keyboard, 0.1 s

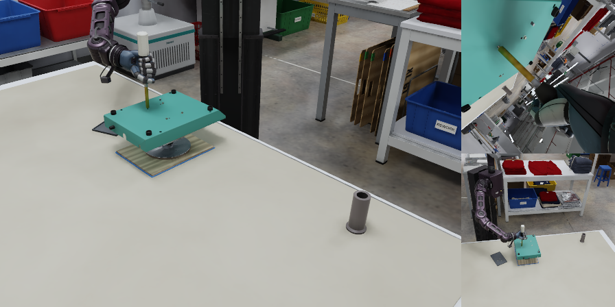R -217 457 1162, 40 8 -91, 90 14 41, 0, tips 29 53 86, 17 31 58, 5 30 58, -8 26 55, -18 25 53. Base. Camera 705, 0 51 86, 100 -1 0

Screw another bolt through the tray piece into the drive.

-
